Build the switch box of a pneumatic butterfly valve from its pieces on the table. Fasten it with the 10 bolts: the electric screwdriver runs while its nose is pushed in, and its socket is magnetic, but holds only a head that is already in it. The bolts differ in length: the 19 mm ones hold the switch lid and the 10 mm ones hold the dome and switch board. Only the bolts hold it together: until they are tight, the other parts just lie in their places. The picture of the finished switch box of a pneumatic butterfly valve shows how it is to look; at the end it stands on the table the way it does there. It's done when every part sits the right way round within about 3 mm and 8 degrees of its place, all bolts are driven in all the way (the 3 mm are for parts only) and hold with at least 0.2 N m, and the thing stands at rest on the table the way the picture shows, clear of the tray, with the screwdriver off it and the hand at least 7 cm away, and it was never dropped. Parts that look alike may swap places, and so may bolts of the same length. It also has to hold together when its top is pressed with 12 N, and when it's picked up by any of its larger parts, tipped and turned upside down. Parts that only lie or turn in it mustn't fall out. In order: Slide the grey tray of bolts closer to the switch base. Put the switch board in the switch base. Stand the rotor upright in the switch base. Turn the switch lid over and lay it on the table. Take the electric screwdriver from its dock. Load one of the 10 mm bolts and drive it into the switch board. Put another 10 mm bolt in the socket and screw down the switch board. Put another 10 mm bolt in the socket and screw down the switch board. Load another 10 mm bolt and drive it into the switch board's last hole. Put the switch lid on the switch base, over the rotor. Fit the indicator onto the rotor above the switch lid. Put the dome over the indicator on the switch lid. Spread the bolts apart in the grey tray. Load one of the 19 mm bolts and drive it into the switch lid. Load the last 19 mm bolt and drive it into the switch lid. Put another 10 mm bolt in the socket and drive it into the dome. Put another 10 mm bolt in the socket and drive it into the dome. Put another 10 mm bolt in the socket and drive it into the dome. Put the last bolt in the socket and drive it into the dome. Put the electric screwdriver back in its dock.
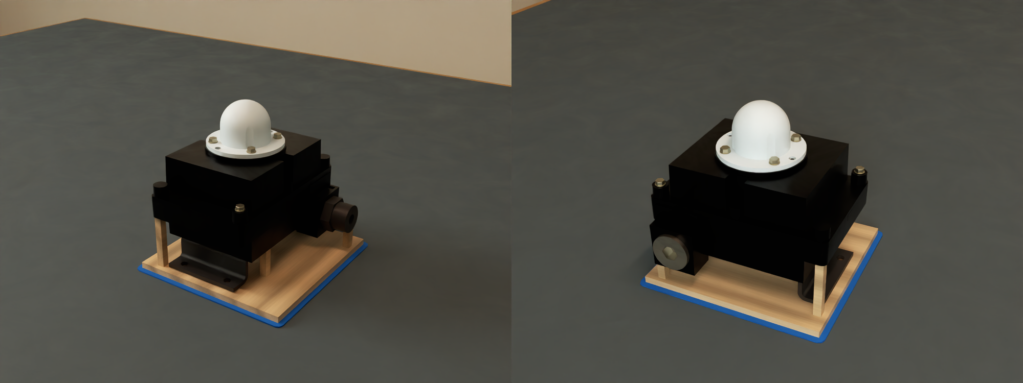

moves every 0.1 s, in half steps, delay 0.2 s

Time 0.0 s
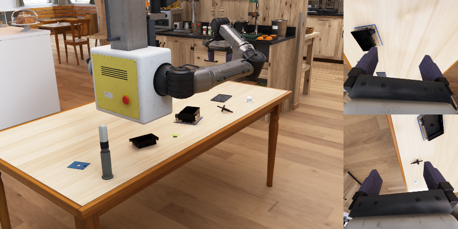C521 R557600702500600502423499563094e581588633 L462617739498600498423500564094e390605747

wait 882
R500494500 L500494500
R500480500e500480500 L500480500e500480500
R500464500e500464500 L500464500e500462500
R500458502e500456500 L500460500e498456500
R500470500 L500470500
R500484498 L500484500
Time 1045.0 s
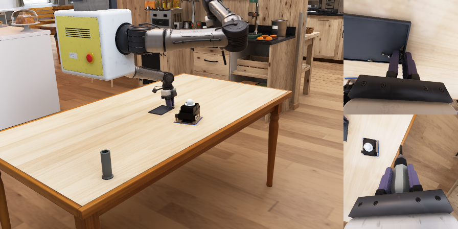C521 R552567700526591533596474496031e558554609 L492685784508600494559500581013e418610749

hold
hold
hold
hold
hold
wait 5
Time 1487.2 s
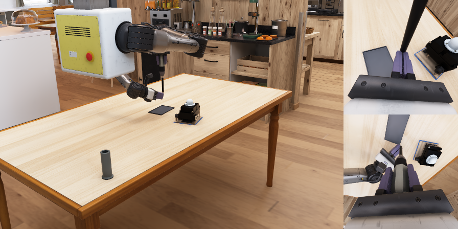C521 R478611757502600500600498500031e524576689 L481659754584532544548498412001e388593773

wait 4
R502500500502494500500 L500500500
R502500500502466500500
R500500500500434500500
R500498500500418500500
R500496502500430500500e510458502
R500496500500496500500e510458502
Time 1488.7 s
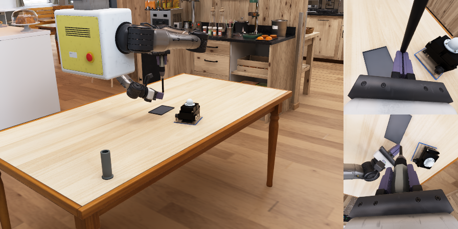C521 R478612757501600500600499500031e526570689 L481659754584532544548498412000e387593773

R500498502500568500500 L500500500
L500498500
hold
L502496502
R500498500
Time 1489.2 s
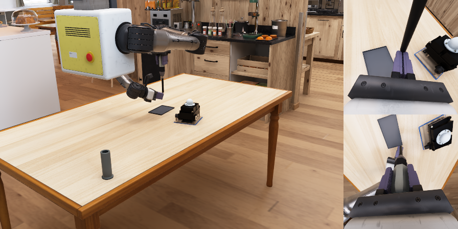C521 R479612758502600499583498444031e525572689 L480659754584532544548498412001e387593773

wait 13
L500500500
hold
R498500500500484502500 L500502500
R498500500500444502500
R500498500500406502500
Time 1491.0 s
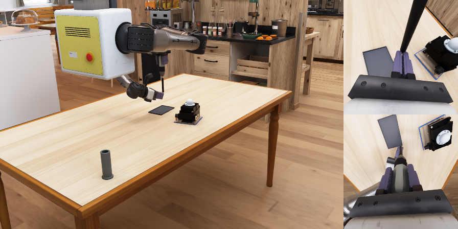C521 R479611758502600500585498447031e525572689 L480659754584532544548498412001e387593773

R500498500500388502500
R500498500500398502500e504484498
R500498500500428500500
R500498500500454500500
R500500502500468500500
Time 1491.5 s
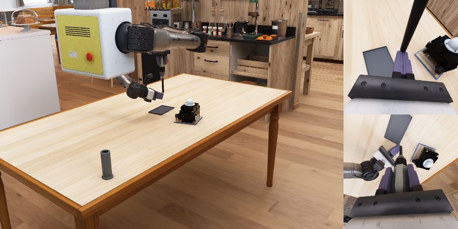C521 R478611757502600501597498524031e526569689 L481659754584532544548497412000e388593773

R500498500500470502500
R500496502500470502500
R496498502502468500500e504468502
R498498500500470500500e506414506
Re504418504
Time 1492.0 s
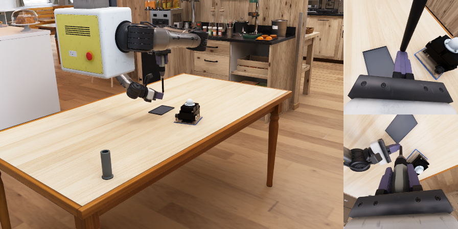C521 R478612757502600502586498551031e526567689 L480659754584532544548498412000e388593773

R500498500500502500500e500510500 L502500500
L500500500
hold
hold
hold
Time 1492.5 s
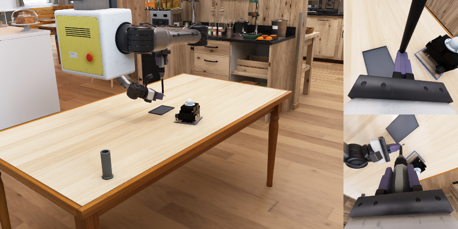C521 R477612756502600501584498555031e526563689 L480660754584532544547498412000e387594773

hold
hold
hold
R502496502
hold
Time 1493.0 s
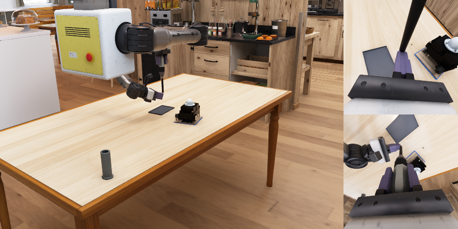C521 R478612756502600502584498554031e526563689 L480659754584532544548498412000e387593773

hold
hold
L500500500
hold
hold
L500500500500500500514
L500500500500500500510
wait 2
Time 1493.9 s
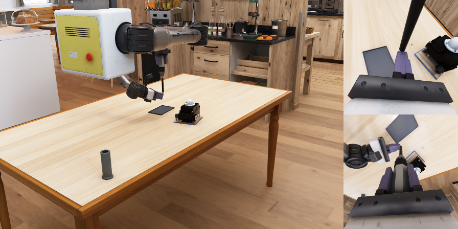C521 R478612757502600502584498554031e526563689 L480659754584532544548498412000e387593773

hold
hold
L498500500
L494502498
L488506494
L486506492
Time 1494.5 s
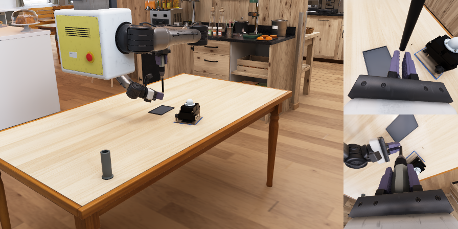C521 R478612757502600502584498554031e526563689 L480660754584532544548498412010e387594773

L486506494
hold
L498502500
hold
hold
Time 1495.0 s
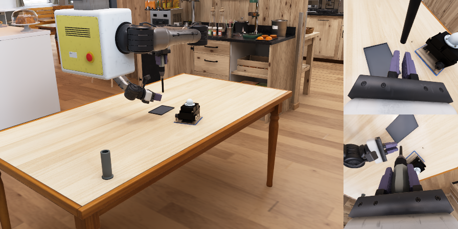C521 R478612757502600502584498554031e526563689 L477661753584532544547498412010e385595773

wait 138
R504498496500508500500 L500500504494496500500
R508496490500520500500 L502500508484492499500
R517492481500542500500 L501500516466484497500
R527490473500564502500 L501502524448474494500
R533488465500582502500 L499504532434468494500
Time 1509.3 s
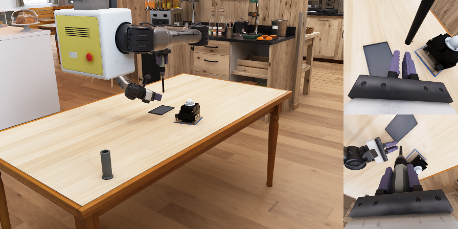C521 R479611755502600501591497542031e528563688 L478661754581536545552487416010e384595773

R537488459500590502500 L501506534428464496500e480488509
R537486457498592502500e537494459 L499504536428460496500
R537486457498594502500 L501500534430456496500
R537484457498594502500 L499500534432452496500
R537486455500594502500 L499502534436448498500
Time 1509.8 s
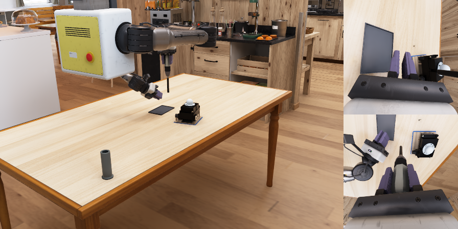C521 R488608747501600500597499474031e536563680 L478661762570558541571447453010e380593774

R537486455500594500500e533494453 L497502534438446500500
R537488455498594500500 L499502534440444502500
R537488455498594502500 L499502536442442504500
R537488455500594502500 L499502534448438506500
R539486457500596502500e528492449 L499502534450434506500
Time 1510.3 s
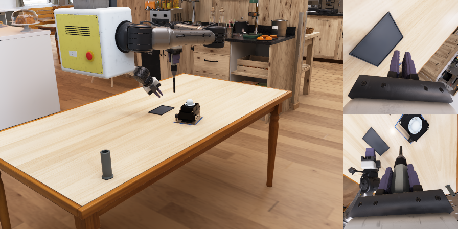C521 R499605735499600500538500408031e546562666 L478661774551580531575441530010e379590775

R539484459498594500500 L499502532452432508500
R539484459498594500500 L497500536456432511500
R537484459500594502500 L497502534460430513500
R537484457500594502500 L497502532464428515500e532504499
R537486455500594502500e520492447 L495500530467426517500
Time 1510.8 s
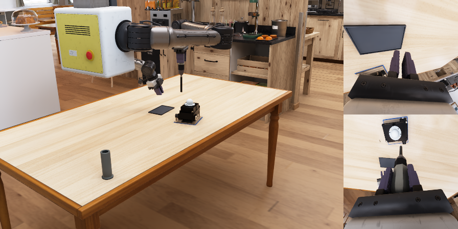C521 R509602725498600500465500406031e551561655 L477662783531593520547467582010e383590774

R537486455498594500500 L497498532471426519500
R537484455500594500500 L497496532473430519500
R537488455500594502500 L499500526480442515500
R535486455500594502500 L497500518486458512500
R535486457498594500500e510488446 L498500510492476506500
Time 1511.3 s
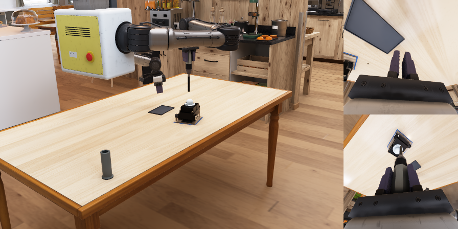C521 R520599711498600502404499471031e556560638 L474663792506600504484497599010e394591772

R537486457498594500500 L500500506e506498500
R537484457500594500500e508488442
R535486455500594502500
R535480455500594500500
R539488457500594500500
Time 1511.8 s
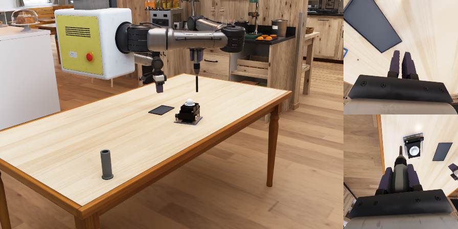C521 R528596700499600503410498545031e558559627 L474663793503600501474500597010e396591771

R539486457500594500500
R537486457500594500500
R535486459498592500500e498488450
R533486461500588500500
R529488467500572500500
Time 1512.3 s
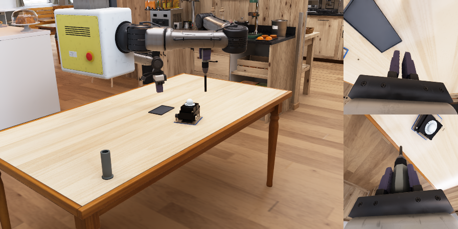C521 R536592688501600502473498596031e558557613 L474663793503600501474500597010e396591771

R521494475500550500500
R512496486500528500500
R506496494500512500500
hold
hold
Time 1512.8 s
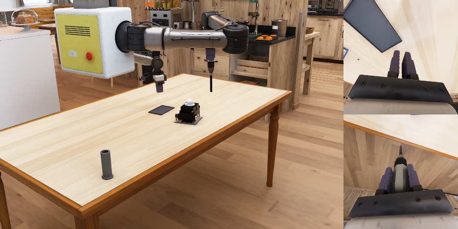C521 R541591681502600501521498598031e557556603 L474663793503600501474500597010e396591771

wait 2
B500500499
B500500490
B500500474
B500500456
R502498498 B500500442
B500500432
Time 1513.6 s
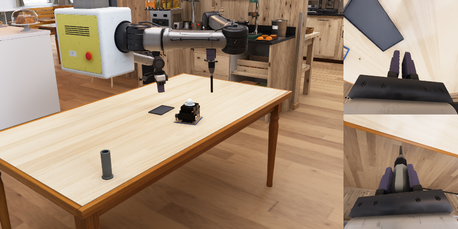C521 R542591678502600501524498597031e556555599 L478663792503600501477500597010e400591772

B500500428
B500500430
B500500437
B500500448
B500500463
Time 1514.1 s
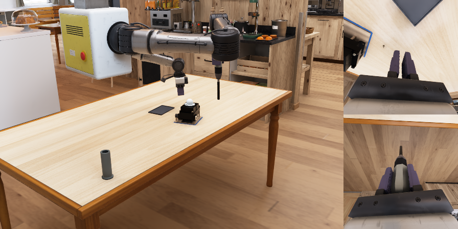C521 R546591643502600501547498588031e538556561 L513663770503600500502500600010e435591770

B500500481
hold
hold
hold
hold
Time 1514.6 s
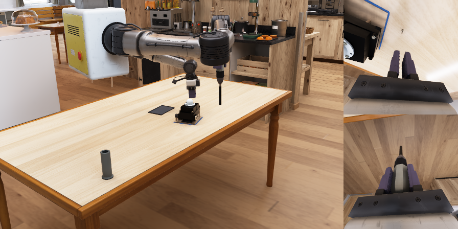C521 R545591631502600501555498583031e531556553 L524663760503600500512500599010e444591768

hold
hold
hold
hold
hold
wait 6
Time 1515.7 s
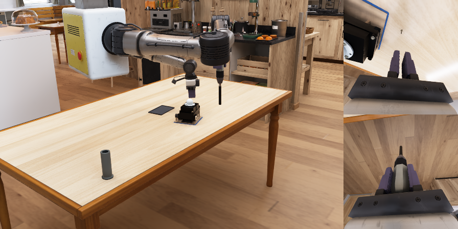C521 R545591631502600501555498583031e532556553 L524663760503600500511500599010e443591768

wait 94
L500504500
L500516500500498500500
L500532500500496500500
L502552498500494500500
L502560496500492500500
L502550498
L500532500500496500500
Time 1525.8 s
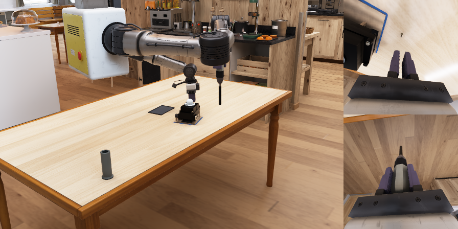C521 R545591631502600500555498583031e532556553 L524672760503600500507500600010e445596764

L500514502
hold
hold
hold
hold
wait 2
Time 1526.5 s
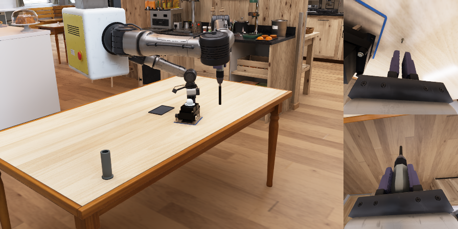C521 R545591631502600501555498583031e532556553 L524676760503600500506500600010e445598762

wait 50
L502506500498500500500
L502512500496502500500
L500522498496504500500
L500528498496504500500
L500532500
L500530500
L500524498
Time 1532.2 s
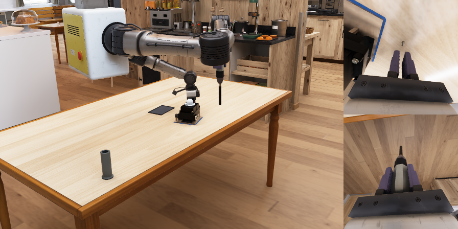C521 R545591631502600500555498583031e532556553 L524681760503600497508503600010e447601759

L500516500
L502510500
L502508500
L500508500
L500506500
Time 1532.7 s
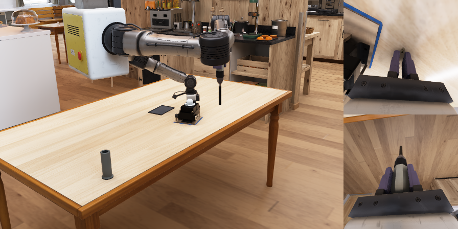C521 R545591631502600501555498583031e532556553 L524686760503600497508503600010e448603756

hold
L500504500500500500490
hold
hold
hold
hold
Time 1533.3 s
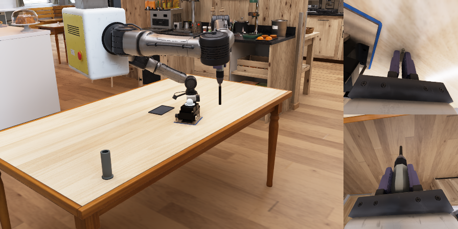C521 R545591631502600501555498583031e532556553 L524687760503600497508503600010e448603755

hold
hold
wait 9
L500502496
L500496496
L500488498
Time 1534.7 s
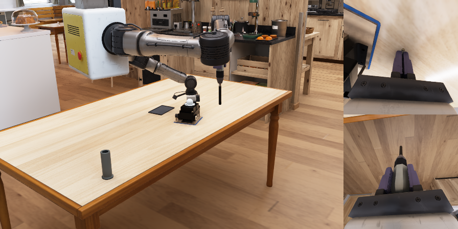C521 R545591632502600501555498583031e532556553 L524687760503600497508503600001e448603755

L500472502
L500460504e493476526
L502454502
L502452500
L500446496
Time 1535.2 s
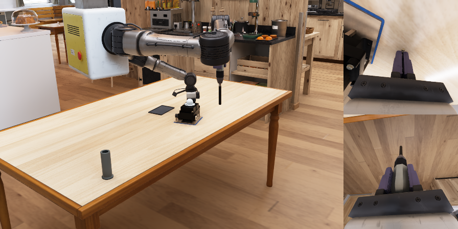C521 R545591631502600501555498583031e532555553 L524681760503600497508503600001e447601759

L500436498
L500432500
L502434502
L500450500
L500468500
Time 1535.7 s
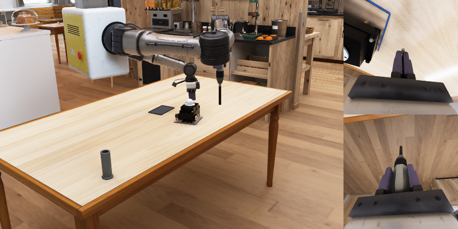C521 R545591631502600501555498583031e532555553 L524664760503600497508503600001e443592767

L500486500
hold
hold
hold
hold
hold
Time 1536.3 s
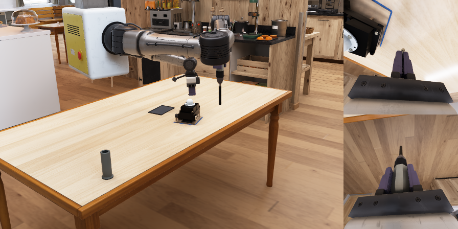C521 R545591631502600501555498583031e532555553 L524660760503600497508503600001e443590769

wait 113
B500500503
B500500515
B500500532
B500500549
B500500562
B500500570
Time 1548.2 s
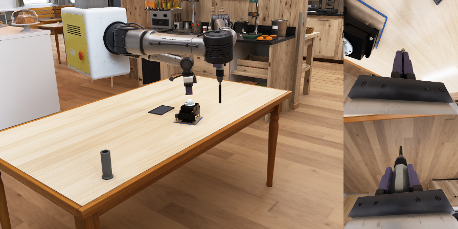C521 R546591639502600501550498587031e535555558 L517660766503600497502503600001e438590770

B500500571
B500499567
B500499558
B500500544
B500500527
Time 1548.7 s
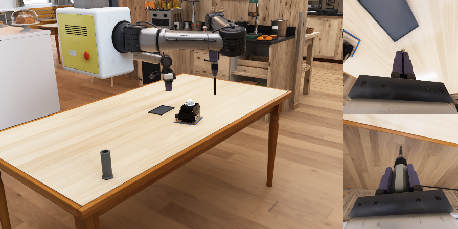C521 R543591674502600501526498596031e555555595 L483659789504600498476503597001e403590772

hold
hold
hold
hold
hold
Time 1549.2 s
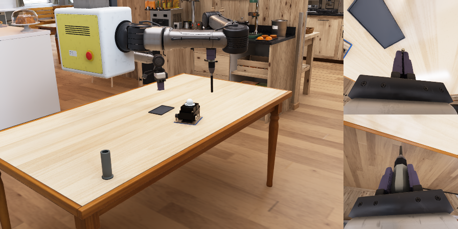C521 R542591679502600501522498598031e557555602 L476660792504600498472503596001e397590771

hold
hold
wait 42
R500498502500498500500 L500500500500502500500
R494500508500488500500 L500500496504510496500
R488502516500472500500 L502502492510520492500
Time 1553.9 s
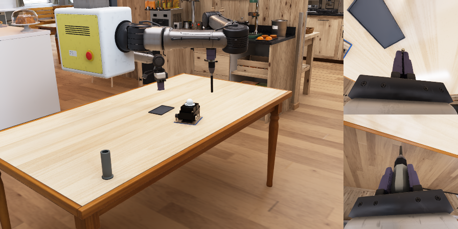C521 R542591680502600501522498598031e557555601 L476660792504600498472503596001e397590772

R475506527500446500500 L502504486518536487500
R467510537500426500500 L505506478525552481500
R461510547500412500500 L505506474529564477500
R458510551500406500500 L507506472533568475500
R458510551500404500500e502504562 L507506474537568475500
